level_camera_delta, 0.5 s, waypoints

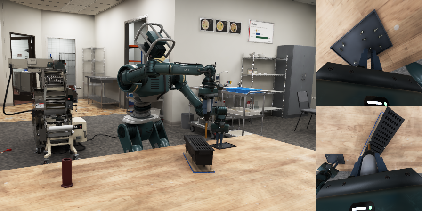R 261 230 1461, -1 100 0, -71 0 -71, 35. L 402 483 1768, 0 100 0, -95 0 31, 11. Base. Camera 502, 0 14 99, 100 -2 0

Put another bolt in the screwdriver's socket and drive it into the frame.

R500499500500500500465 L500504500499500500500
